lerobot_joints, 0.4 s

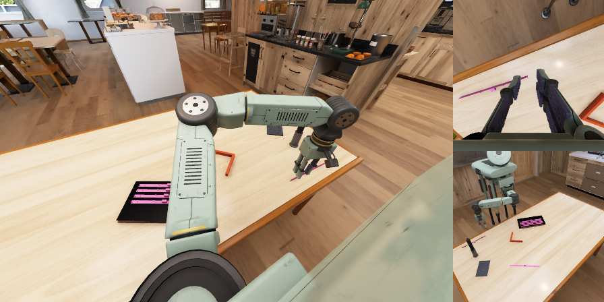R joints 18 107 88 103 73 89 81, 384 -464 122, 0 1 -100, 37 93 1, 30. Torso joints 605. Base. Head -30 45. Camera 226 -41 577, 61 -35 -71, -50 -87 0
{"j1.pos": 18.3, "j2.pos": 106.8, "j3.pos": 88.1, "j4.pos": 102.7, "j5.pos": 72.7, "j6.pos": 88.6, "j7.pos": 80.9, "grip.pos": 25, "t1.pos": 605.1, "forward.pos": 0.0, "left.pos": 0.0, "turn_left.pos": 0.0, "pan.pos": -30.0, "tilt.pos": 45.1}

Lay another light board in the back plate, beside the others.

{"j1.pos": 28.2, "j2.pos": 104.3, "j3.pos": 93.0, "j4.pos": 85.3, "j5.pos": 75.5, "j6.pos": 88.1, "j7.pos": 79.7, "grip.pos": 25, "t1.pos": 605.1, "forward.pos": 0.1, "left.pos": 0.0, "turn_left.pos": 0.0, "pan.pos": -29.9, "tilt.pos": 45.1}
